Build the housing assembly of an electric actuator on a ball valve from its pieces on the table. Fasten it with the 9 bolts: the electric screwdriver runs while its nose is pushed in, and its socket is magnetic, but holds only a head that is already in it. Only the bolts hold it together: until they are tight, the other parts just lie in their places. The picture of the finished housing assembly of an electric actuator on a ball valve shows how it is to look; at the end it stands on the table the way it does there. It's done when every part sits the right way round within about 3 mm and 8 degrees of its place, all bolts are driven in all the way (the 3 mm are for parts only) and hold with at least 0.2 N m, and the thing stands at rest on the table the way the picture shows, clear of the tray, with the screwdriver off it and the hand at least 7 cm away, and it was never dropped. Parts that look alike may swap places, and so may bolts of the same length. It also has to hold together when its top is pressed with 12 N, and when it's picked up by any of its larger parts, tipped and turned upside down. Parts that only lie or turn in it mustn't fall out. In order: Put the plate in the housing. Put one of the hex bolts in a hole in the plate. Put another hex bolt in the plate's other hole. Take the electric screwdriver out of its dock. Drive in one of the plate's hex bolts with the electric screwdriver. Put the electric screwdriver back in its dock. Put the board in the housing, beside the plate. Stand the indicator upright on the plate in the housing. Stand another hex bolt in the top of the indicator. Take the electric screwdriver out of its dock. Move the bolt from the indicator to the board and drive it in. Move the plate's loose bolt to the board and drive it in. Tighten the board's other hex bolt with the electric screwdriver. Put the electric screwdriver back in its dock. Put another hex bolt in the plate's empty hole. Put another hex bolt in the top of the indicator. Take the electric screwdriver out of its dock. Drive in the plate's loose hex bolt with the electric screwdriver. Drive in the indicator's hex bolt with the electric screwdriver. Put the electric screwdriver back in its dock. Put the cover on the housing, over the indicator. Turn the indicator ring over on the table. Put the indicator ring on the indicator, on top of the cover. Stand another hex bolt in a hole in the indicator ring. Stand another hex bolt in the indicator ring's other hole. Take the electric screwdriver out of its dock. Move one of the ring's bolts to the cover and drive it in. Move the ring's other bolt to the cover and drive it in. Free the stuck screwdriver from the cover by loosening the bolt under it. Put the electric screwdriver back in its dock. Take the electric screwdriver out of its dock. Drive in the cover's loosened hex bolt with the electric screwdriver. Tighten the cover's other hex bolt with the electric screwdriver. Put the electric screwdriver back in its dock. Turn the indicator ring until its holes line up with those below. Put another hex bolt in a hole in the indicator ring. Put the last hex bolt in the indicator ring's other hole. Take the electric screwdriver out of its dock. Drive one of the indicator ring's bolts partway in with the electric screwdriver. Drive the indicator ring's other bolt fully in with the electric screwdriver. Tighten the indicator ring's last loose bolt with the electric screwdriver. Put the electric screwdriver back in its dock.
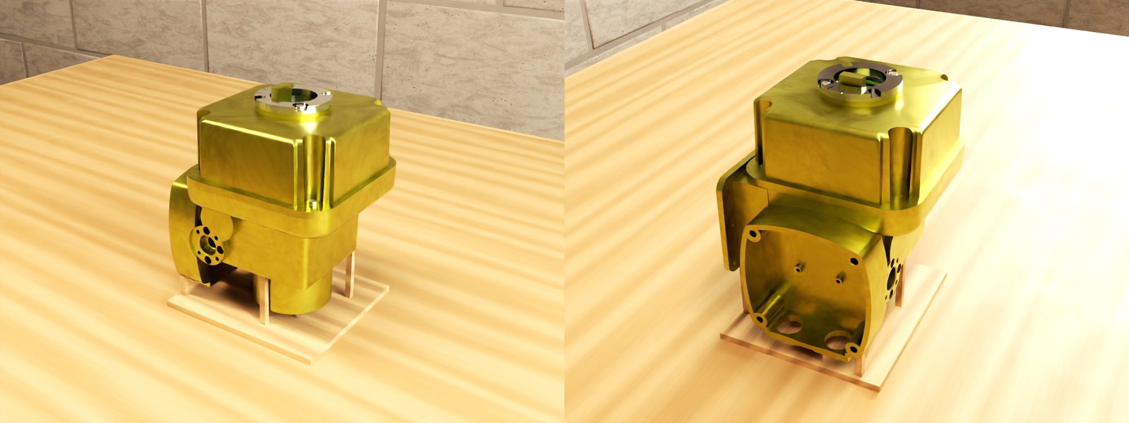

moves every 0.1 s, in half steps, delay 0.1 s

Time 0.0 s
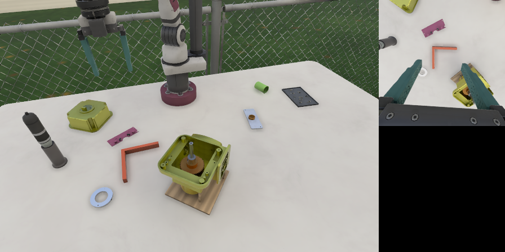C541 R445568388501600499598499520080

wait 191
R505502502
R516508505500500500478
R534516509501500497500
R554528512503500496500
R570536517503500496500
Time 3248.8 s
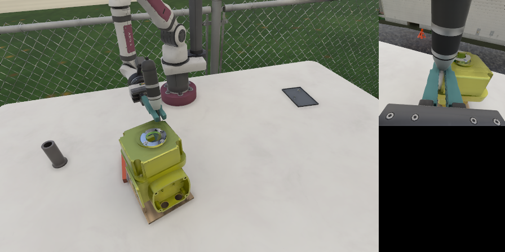C541 R478590362546515413412496453009

R504498486
R502498487
R502500487
R503500489
R501500490
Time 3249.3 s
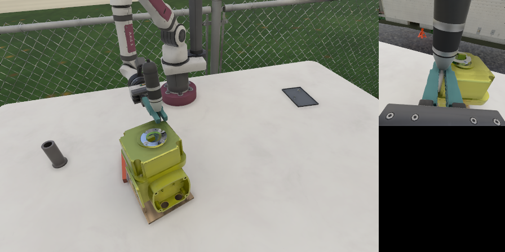C541 R479589359546516413412497453010

R501500493
hold
R500500496
hold
hold
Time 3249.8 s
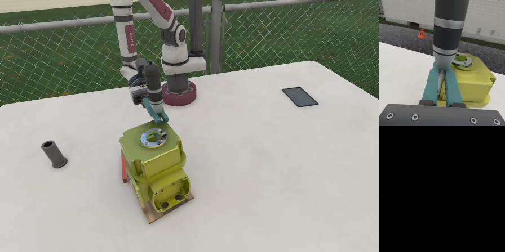C541 R480589358546516413412497453010

hold
hold
hold
hold
hold
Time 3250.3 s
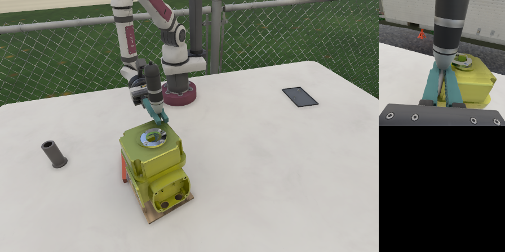C541 R480589358546515413412497453010

hold
hold
hold
hold
hold
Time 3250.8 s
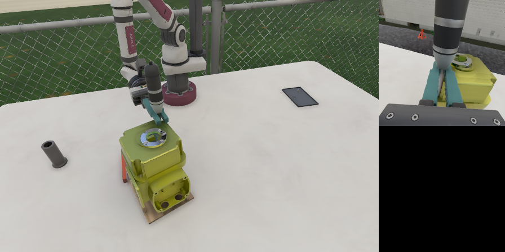C541 R480589358546515413412496453009

hold
hold
hold
hold
hold
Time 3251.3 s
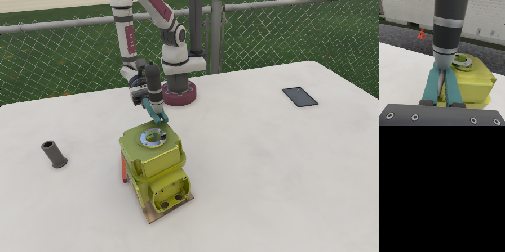C541 R480589358546515413412496453009

hold
hold
hold
hold
hold
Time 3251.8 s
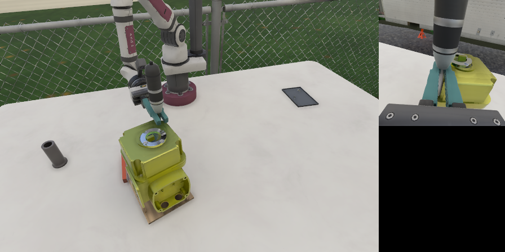C541 R480589358546515413412496453009

hold
hold
hold
hold
hold
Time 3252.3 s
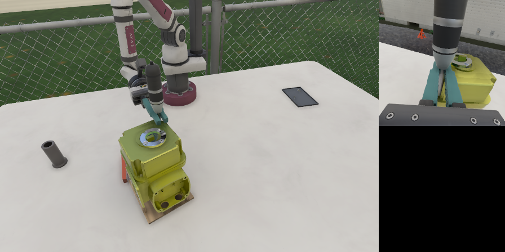C541 R479589358546515413412496453009

hold
hold
hold
hold
hold
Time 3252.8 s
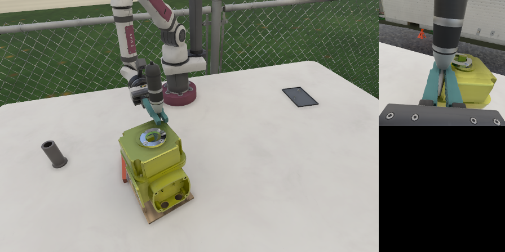C541 R480589358546515413412496453009

hold
hold
hold
hold
hold
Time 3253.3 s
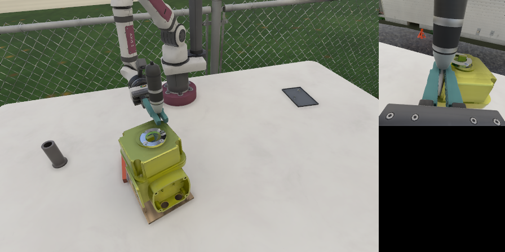C541 R480589358546515413412496453009

hold
hold
hold
hold
hold
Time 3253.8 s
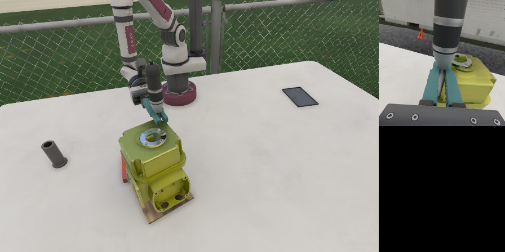C541 R479589358546515412412496453009

hold
hold
hold
hold
hold
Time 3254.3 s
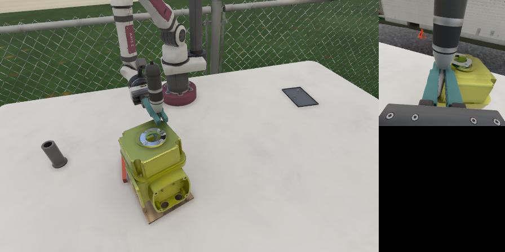C541 R479589358546515413412496453009

hold
hold
hold
R502502499
R503502496
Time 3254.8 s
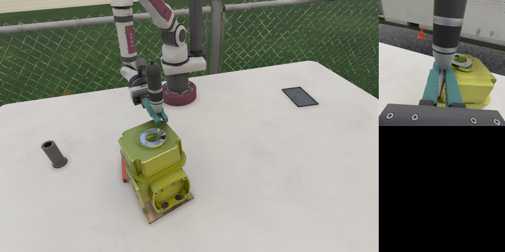C541 R479589358546515412412496453009

R502500495
R502500495
R503500496
R503500496
hold
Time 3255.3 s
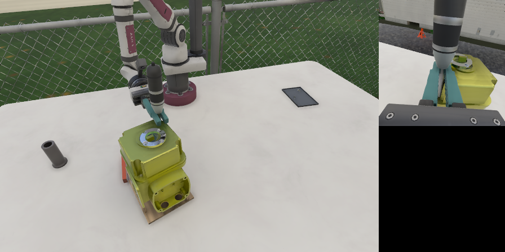C541 R480589357546516413412496453009

hold
hold
hold
hold
hold
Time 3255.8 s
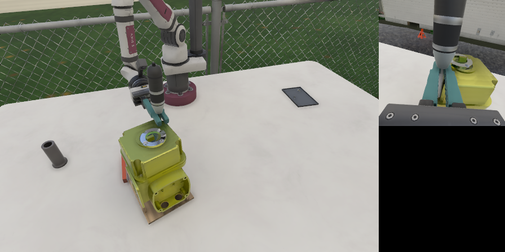C541 R480589357546515413412496453009

hold
hold
R499500498500500500514
R500500500500500500505
hold
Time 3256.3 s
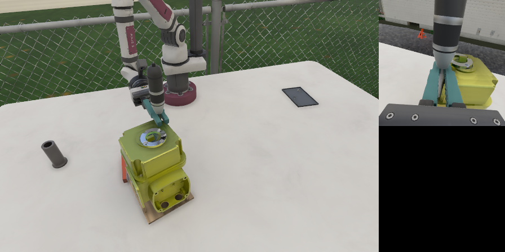C541 R480590357546515413412496453009

hold
hold
hold
R500500500500496500500
R500498504502482495500
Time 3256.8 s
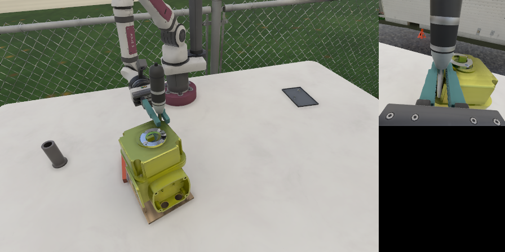C541 R480589357546515413412496453014

R499498510503470494500
R496500514503464496500
R497500515502462499500
R497500515502462499500
R498500513500462500500
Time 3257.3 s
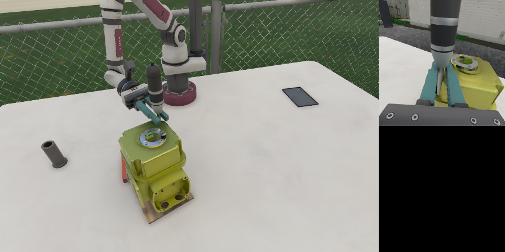C541 R480589360569515430429500430014

R498500508500462500500
R500500504500462500500
R504500503500464500500
R504498503500464500500
R503498505500464500500
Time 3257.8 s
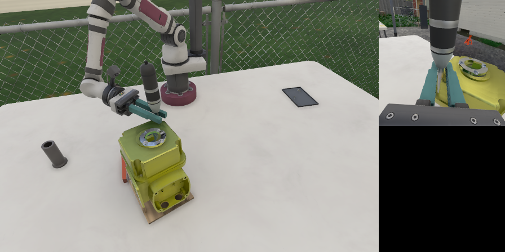C541 R480589362589515457457500410014

R503500505500462500500
R502500504500462500500
R499500503500468500500
R501500502499482498500
hold
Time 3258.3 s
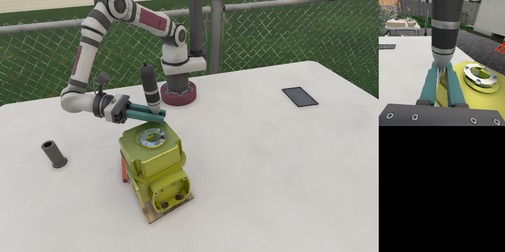C541 R480589363598516488488500401014

hold
R500500500500502500486
hold
hold
hold
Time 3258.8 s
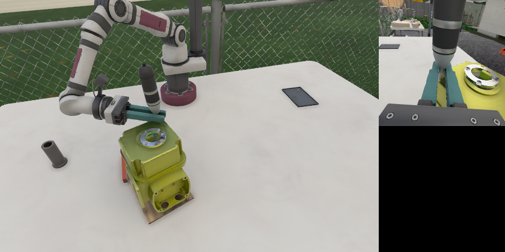C541 R481589363598515488488500401010

hold
hold
hold
hold
hold
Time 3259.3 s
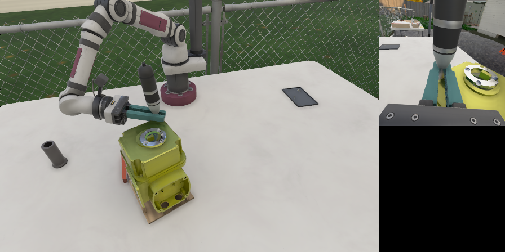C541 R481589363598515488488500401010

hold
R500502500500500500500
hold
hold
hold
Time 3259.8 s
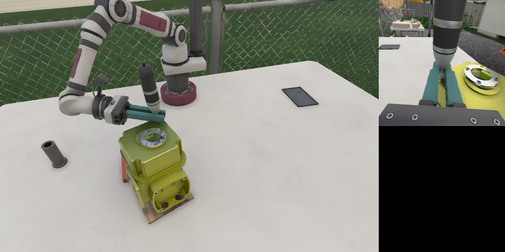C541 R480589363598515488488500401010

hold
hold
hold
hold
hold
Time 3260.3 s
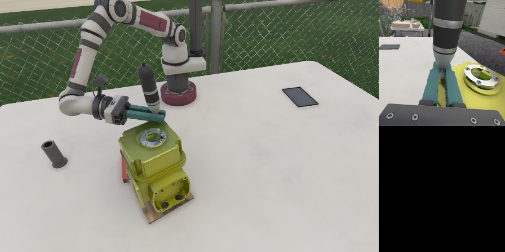C541 R480589363598515488488500401010

hold
hold
hold
hold
hold
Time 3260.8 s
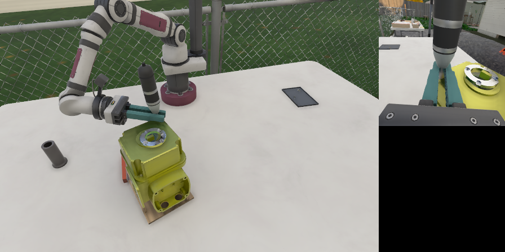C541 R481589363598515488488500401010

hold
hold
hold
hold
hold
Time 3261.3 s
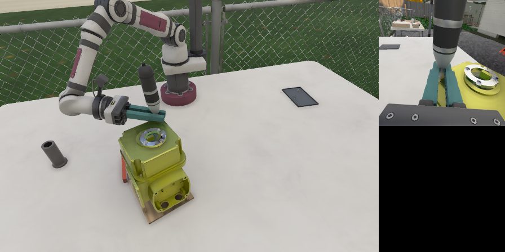C541 R481589363598515488488500401010

hold
hold
hold
hold
hold
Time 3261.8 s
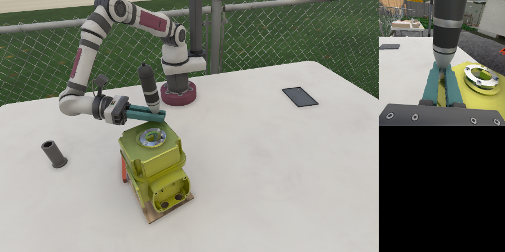C541 R481589363598515488488500401010

hold
hold
hold
hold
hold
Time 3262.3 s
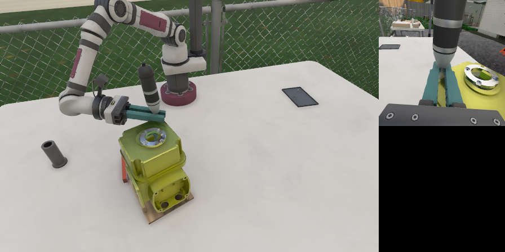C541 R481589363598515488488500401010

hold
hold
hold
hold
hold
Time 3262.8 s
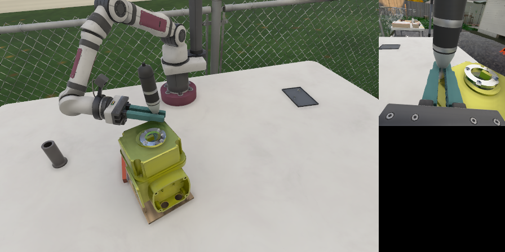C541 R480589363598515489489500401010

hold
hold
hold
hold
hold
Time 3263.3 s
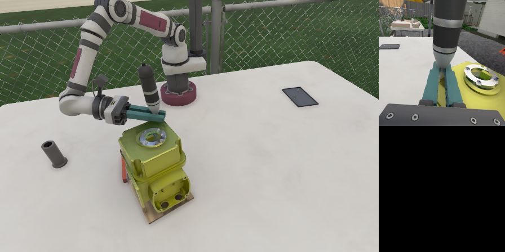C541 R481589363598515488488500401010

hold
hold
hold
hold
hold
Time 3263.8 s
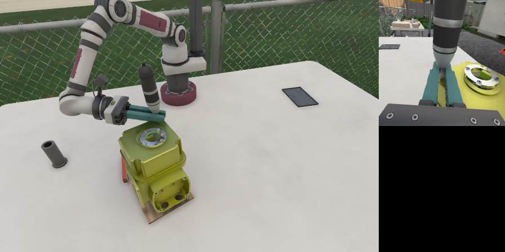C541 R481589363598515488488500401010

hold
hold
hold
hold
hold
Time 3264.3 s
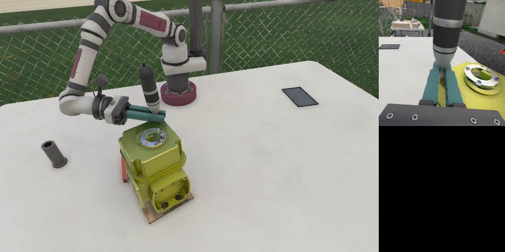C541 R481589363598515488488500401010

hold
hold
hold
hold
hold
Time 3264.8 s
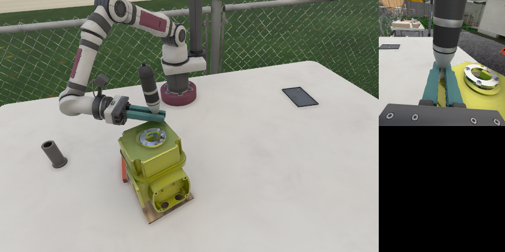C541 R481589363598515488488500401010

hold
hold
hold
hold
hold
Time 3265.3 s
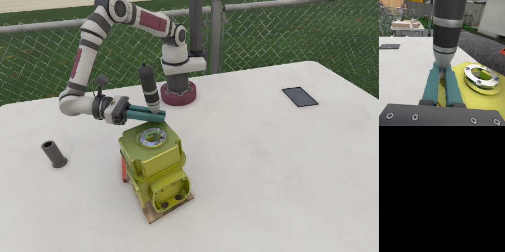C541 R481589363598515488488500401010

hold
hold
hold
hold
hold
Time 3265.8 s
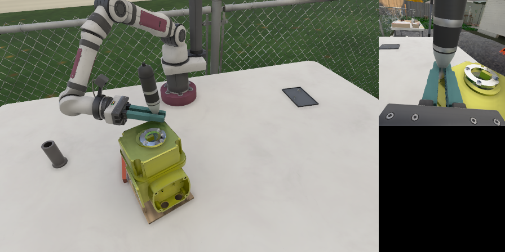C541 R481589363598515488488500401010

hold
hold
hold
hold
hold
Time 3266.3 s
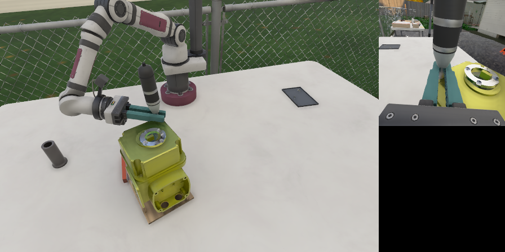C541 R481589363598515488488500401010

hold
hold
hold
hold
hold
hold
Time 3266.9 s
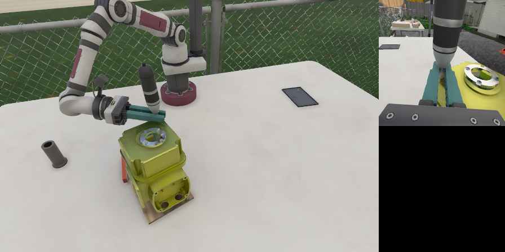C541 R481589363598515488488500401010

hold
hold
hold
hold
hold
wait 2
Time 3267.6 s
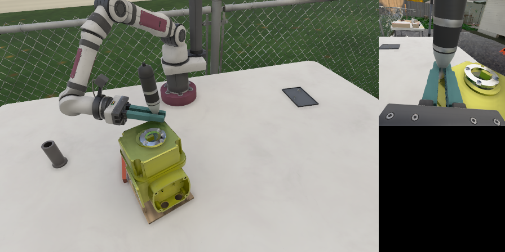C541 R481589363598515488488500401010

hold
hold
hold
hold
hold
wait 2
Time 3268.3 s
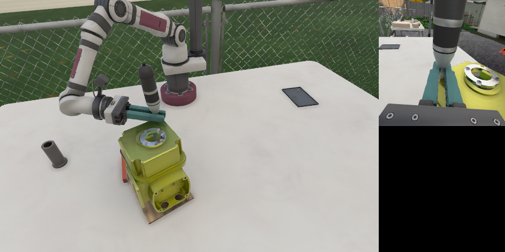C541 R481589363598515488488500401010

hold
hold
hold
hold
hold
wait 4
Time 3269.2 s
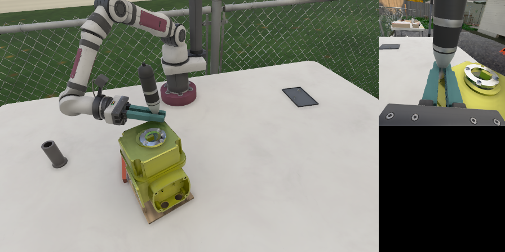C541 R481589363598515488488500401010

hold
hold
hold
hold
hold
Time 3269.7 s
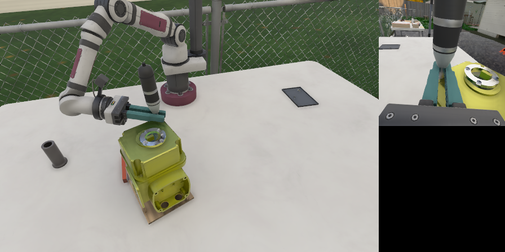C541 R481589363598515488488500401010

hold
hold
hold
hold
hold
hold
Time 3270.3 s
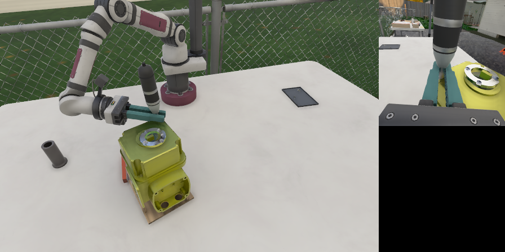C541 R481589363598515488488500401010

hold
hold
hold
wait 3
R503498501
R504498500
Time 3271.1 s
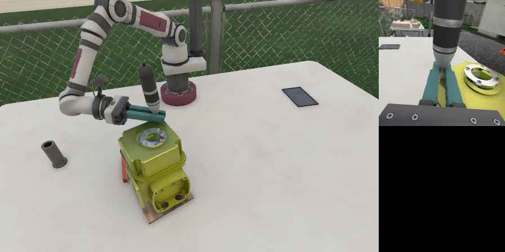C541 R481589363598515488488500401010

R504500500
R504500500
hold
R503498501
R504498500
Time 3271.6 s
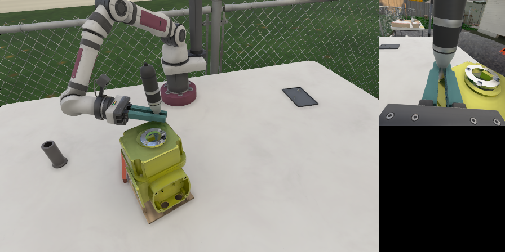C541 R481589363598515488488500401010

hold
hold
hold
hold
hold
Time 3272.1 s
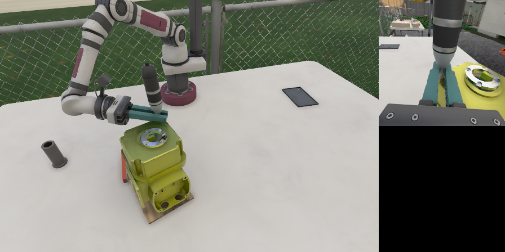C541 R482589363598515488488500401010

hold
hold
hold
hold
hold
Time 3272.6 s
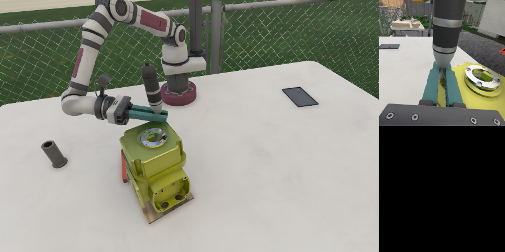C541 R482589363598515488488500401010

hold
hold
hold
hold
hold
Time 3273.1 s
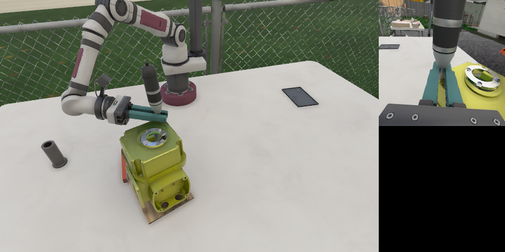C541 R482589363598515488488500401010

hold
hold
hold
hold
hold
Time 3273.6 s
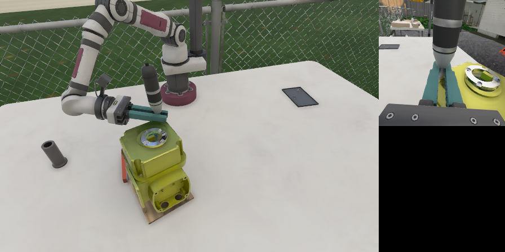C541 R482589363598515488488500401010

hold
hold
hold
hold
hold
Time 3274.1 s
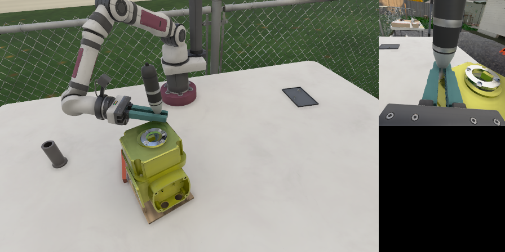C541 R482589363598515488488500401010

hold
hold
hold
hold
hold
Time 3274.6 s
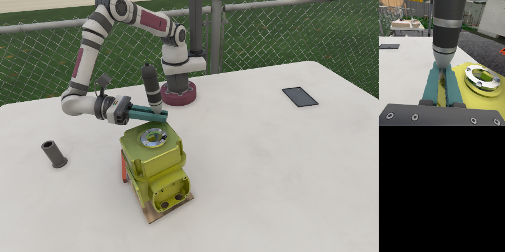C541 R482589363598515488488500401010

hold
hold
hold
hold
hold
